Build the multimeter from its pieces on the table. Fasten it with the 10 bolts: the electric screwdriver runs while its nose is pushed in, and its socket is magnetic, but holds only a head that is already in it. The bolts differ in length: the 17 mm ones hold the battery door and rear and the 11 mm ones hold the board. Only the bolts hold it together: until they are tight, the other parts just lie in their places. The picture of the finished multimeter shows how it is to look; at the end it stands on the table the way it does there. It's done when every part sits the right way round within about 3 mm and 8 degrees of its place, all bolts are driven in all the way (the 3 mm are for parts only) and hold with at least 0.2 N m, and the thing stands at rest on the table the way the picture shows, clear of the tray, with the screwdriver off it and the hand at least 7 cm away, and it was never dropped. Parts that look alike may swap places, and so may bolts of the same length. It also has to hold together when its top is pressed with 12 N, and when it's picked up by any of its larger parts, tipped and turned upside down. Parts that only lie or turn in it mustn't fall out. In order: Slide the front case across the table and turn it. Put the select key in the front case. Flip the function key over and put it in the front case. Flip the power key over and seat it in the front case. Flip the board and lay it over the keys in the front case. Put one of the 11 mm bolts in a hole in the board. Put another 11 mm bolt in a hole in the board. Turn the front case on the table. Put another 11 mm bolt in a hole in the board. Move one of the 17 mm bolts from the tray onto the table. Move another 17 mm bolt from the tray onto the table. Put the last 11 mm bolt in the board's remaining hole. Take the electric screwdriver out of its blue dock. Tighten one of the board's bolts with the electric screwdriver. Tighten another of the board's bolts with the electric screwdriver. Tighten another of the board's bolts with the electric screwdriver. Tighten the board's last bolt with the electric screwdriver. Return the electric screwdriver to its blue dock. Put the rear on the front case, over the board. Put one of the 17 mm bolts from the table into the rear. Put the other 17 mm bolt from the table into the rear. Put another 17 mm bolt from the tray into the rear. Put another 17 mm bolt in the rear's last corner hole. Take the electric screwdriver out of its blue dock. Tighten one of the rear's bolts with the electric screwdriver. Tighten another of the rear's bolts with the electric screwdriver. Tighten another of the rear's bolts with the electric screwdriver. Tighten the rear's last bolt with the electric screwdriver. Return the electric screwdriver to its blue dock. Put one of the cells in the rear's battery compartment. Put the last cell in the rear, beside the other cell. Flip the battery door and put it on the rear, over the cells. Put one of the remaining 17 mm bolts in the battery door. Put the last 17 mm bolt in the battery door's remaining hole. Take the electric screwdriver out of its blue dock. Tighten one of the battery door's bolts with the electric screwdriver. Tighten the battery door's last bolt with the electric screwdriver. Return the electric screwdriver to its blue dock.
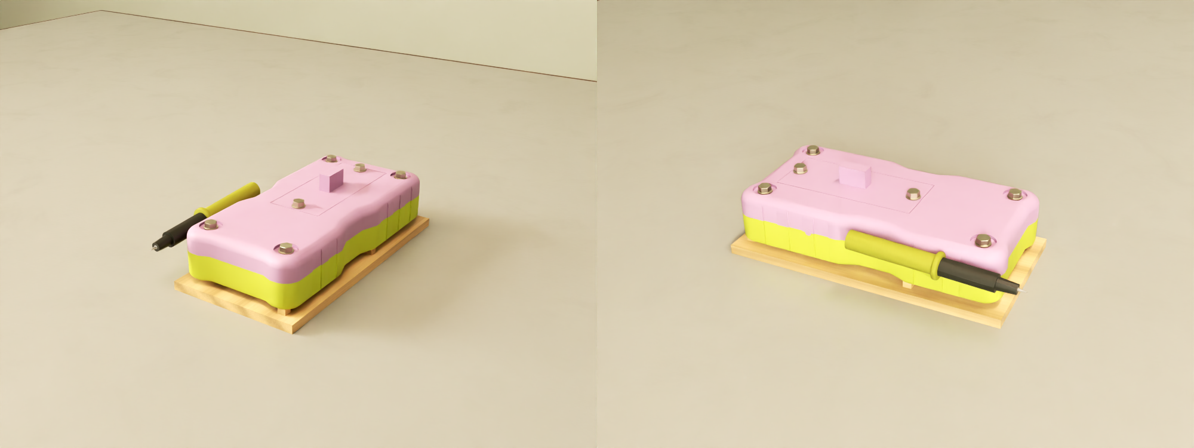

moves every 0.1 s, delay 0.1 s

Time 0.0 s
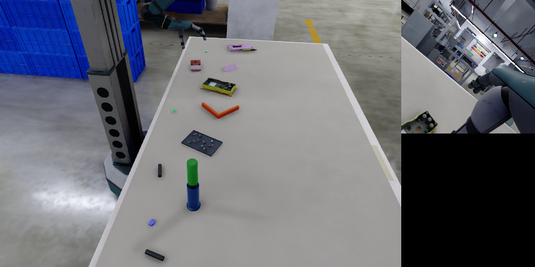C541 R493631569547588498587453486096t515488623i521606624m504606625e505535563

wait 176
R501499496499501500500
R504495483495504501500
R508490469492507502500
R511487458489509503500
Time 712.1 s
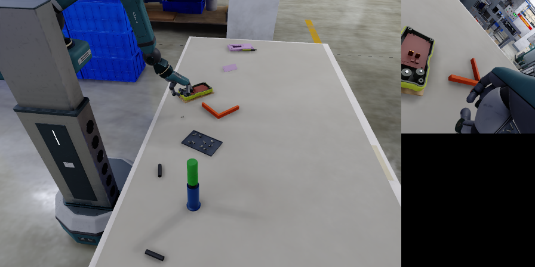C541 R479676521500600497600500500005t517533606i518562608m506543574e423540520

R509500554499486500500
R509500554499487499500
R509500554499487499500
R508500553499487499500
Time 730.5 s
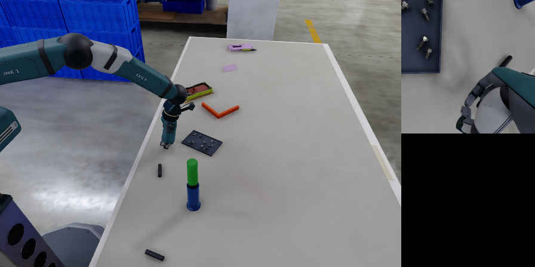C541 R461692461460578547499552414000t518535606i519553608m507544566e413581433

R494500490490516505500
R495499490490516505500
R495499490490515505500
R494500490490514505500
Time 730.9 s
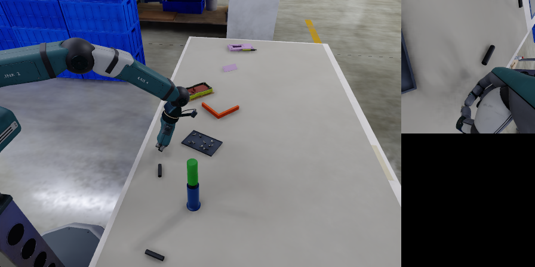C541 R458692456466583545472537411000t518535606i519553608m507544566e414584432

R495499492491512504500
R496499494493509503500
R498500497496505501500
R499500499
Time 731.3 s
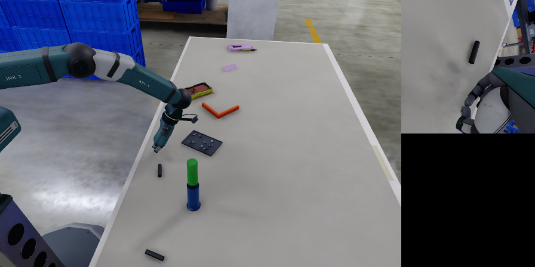C541 R457692453468586540457525413000t518535606i519553608m507544566e414587431

hold
hold
hold
R500503500
R500507500
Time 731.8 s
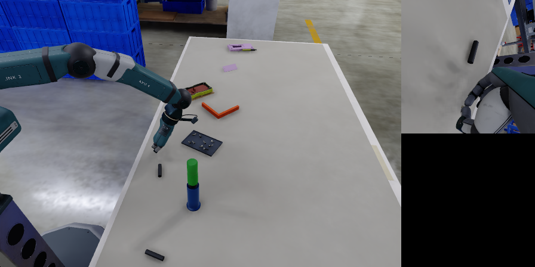C541 R457692453469586540457525413000t518535606i519553608m507544566e414587431

R500509500
R500509501
R499507500
hold
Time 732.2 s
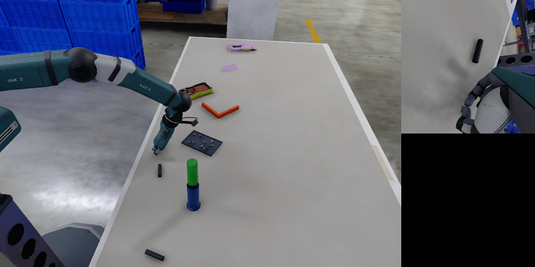C541 R456695453469586540457524413000t518535606i519553608m507544566e414590431

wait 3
Rm500500501
R500501500i501498499
R500503500
R500504500
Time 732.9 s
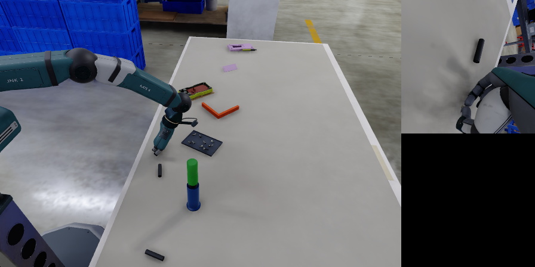C541 R456696453469586540457525413000t518535606i519553608m507544567e414591431

R500503500m500500501
Rt500502499i500498499
R500501500
hold
